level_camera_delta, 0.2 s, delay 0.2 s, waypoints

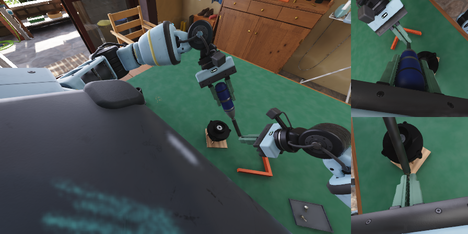R 261 440 205, -40 83 39, 71 1 71, 4. L 170 313 292, 46 72 -52, -86 51 -6, 37. Head 45 55. Camera 569, 0 82 57, 100 0 0

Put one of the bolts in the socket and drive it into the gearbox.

R497498502502499500497 L501501498500500499490 E497500
